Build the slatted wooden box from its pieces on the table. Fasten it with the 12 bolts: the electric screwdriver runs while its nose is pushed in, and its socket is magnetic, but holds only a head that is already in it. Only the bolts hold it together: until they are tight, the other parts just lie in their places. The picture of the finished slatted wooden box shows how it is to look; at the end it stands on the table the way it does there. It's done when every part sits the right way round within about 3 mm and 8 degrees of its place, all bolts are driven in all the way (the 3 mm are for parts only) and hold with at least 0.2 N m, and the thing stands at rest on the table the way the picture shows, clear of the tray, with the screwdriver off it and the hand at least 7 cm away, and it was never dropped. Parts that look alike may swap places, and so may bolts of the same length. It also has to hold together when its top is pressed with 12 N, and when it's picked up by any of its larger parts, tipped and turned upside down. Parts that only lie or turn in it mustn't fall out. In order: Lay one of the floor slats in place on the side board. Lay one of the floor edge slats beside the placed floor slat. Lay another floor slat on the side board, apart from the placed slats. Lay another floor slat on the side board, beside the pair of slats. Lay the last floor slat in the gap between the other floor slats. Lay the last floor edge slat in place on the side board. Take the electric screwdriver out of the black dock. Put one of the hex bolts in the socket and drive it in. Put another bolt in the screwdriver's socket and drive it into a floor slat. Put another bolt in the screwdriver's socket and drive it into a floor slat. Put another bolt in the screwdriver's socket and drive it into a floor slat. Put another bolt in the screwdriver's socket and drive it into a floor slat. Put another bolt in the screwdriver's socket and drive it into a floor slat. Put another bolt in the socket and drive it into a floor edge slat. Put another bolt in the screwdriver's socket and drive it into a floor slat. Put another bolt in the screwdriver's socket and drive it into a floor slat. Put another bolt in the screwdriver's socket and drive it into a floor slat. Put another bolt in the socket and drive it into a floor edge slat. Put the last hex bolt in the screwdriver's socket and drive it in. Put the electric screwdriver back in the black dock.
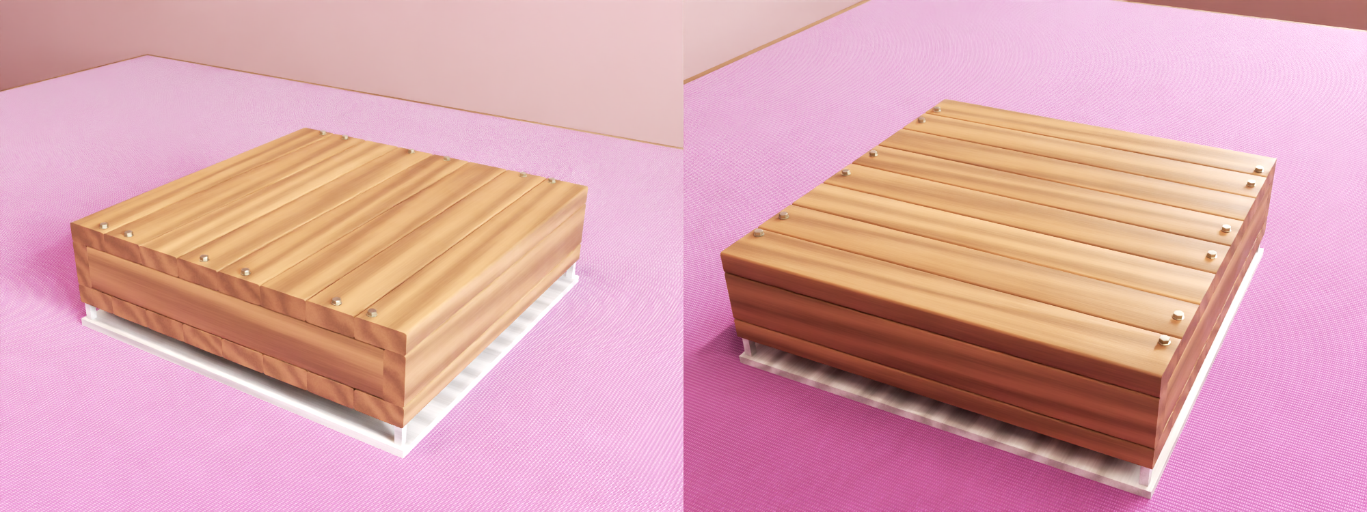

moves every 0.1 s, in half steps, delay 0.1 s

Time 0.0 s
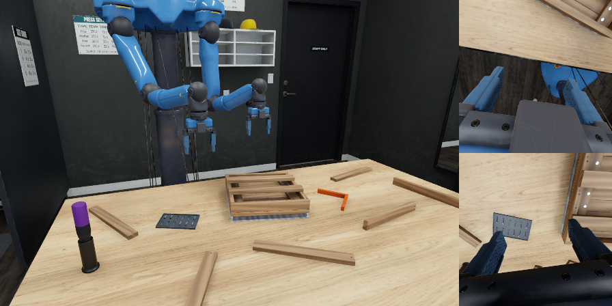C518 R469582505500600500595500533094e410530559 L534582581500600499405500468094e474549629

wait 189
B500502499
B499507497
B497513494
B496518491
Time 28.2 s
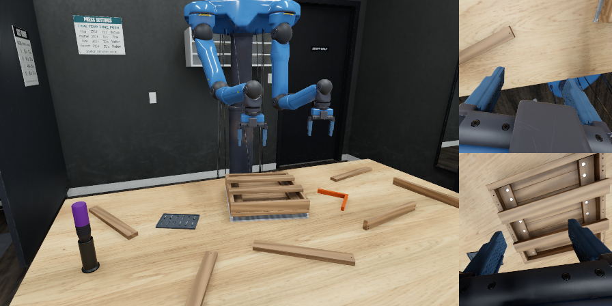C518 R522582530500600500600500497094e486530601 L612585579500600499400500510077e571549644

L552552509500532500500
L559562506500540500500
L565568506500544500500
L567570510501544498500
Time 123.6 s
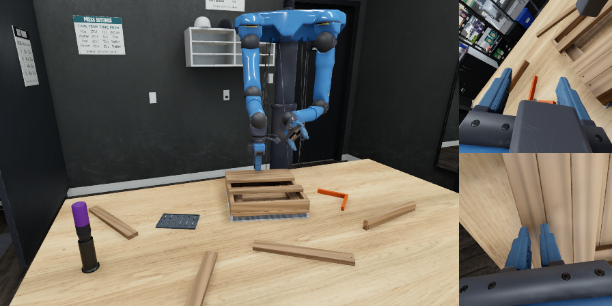C518 R530618548500600500509500400018e529538625 L580587553505532405440577523070e635559663

R498510499
R500510500
R502506501
hold
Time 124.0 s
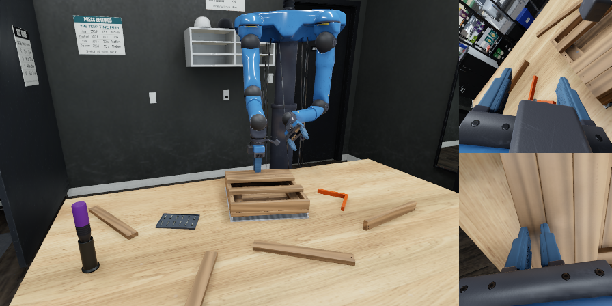C518 R530619548500600500509500400018e529537624 L580587553505532405440577523070e635559663

hold
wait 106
R500498500 L504498498500498503500
R500490500 L512496497501494506500
R500478500 L529492495503490512500
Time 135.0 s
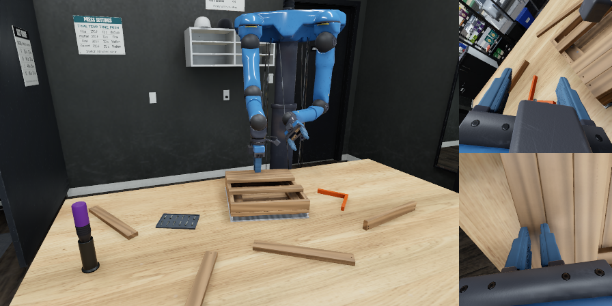C518 R530619548500600500509500400018e529538625 L581587553505532406439576523070e635559663

R500466500 L547486492502484522500
R500464500 L562480490503476531500
R500472500 L576478489504470537500
R500482500 L581474485504468539492
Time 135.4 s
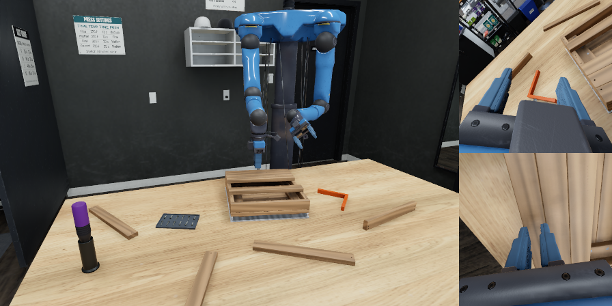C518 R530612548500600500509500400018e529539627 L592583551512537408423562514070e637559666

L584472485501468540500
L584474488501468540500
L584474488501466540500
L583472490499466540500
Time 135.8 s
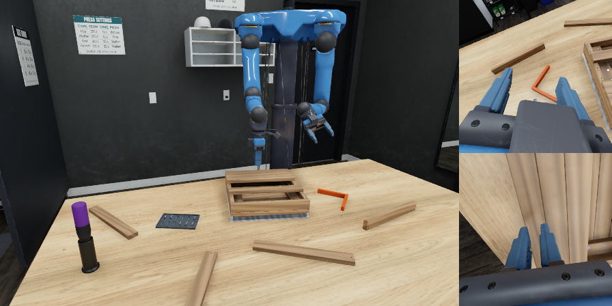C518 R530611548500600500509500400018e529539627 L611578548522544413406535494062e637559668

L582474491497466539500
L582476491497466539500
L578472489496466537500
L580472487496466537500
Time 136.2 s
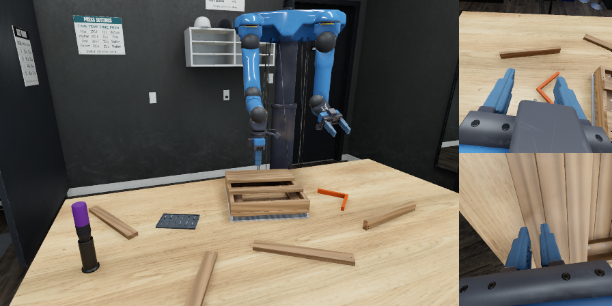C518 R530611548500600500509500400018e529539627 L631571545530551419406501466062e635559667

L578472486496464537500
L578472486494464536500
L580472487492464535500
L580474490491464537500
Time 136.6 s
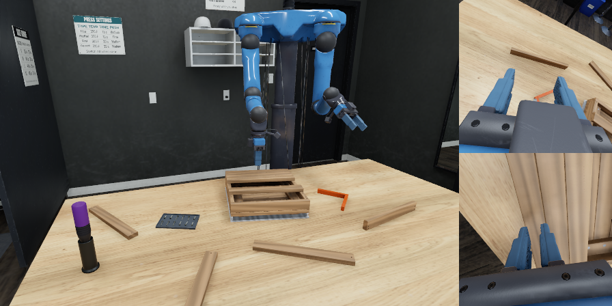C518 R530611548500600500509500400018e529539627 L646566542534557425419477446062e634559660

L580472490491464537500
L581472488491464537500
L580472487490464535500
L578474489490464535500
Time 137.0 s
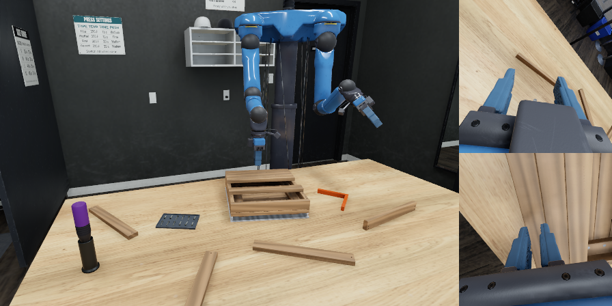C518 R530611548500600500509500400018e529539627 L667559539537563431451451428062e636558650

L580474490488464534500
L580474490488464534500
L578472489488464534500
L580470487487462533500
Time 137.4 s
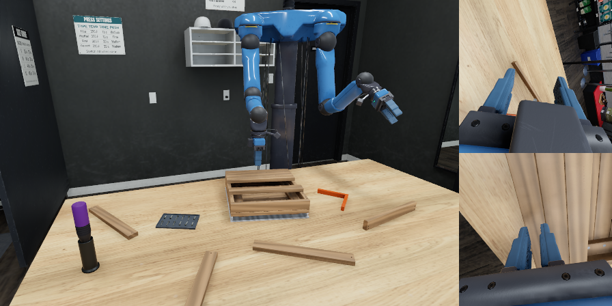C518 R530611548500600500509500400018e529539627 L682554536538566435482437425062e642555639

L581472485487462533500
L581472485487464533500
L581472485485464532500
L579474484485462532500
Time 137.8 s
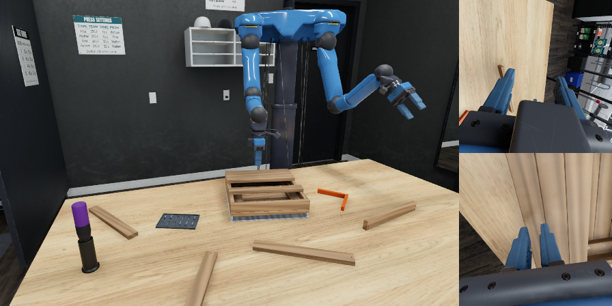C518 R530611548500600500509500400018e529539627 L700548533538570439520429432062e651550628

L578472486482462532500
L578470486482464532500
L578470486483464530500
L578468486483462530500
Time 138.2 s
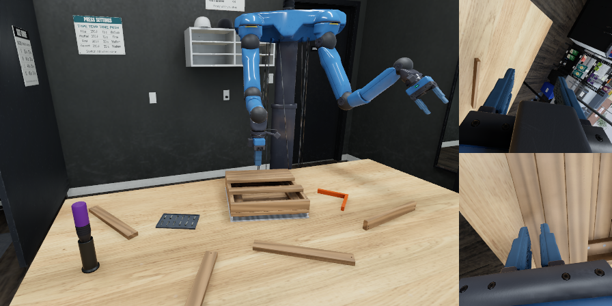C518 R530611548500600500509500400018e529539627 L720541529537572441559433455062e662543619

L575468486481462531500
L577468487481464531500
L580470487481464531500
L581468485479464529500
